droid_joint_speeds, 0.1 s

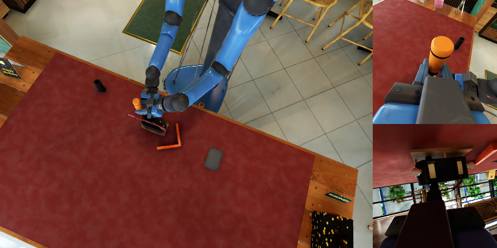R joints -34 13 71 26 -27 150, 572 166 90, 60 63 -49, -73 68 -1, 0. L joints 10 8 105 44 -76 -50, 605 155 229, 61 -59 -54, -69 -72 1, 32. Torso joints 707. Base. Camera 715 544 1154, -24 -20 -95, -78 62 7

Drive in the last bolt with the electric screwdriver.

[0.00, 0.00, 0.00, 0.00, 0.00, 0.00, 1.00, -0.01, -0.02, -0.04, 0.01, 0.05, -0.04, 1.00, 0.000, 0.000, 0.000, 0.00]
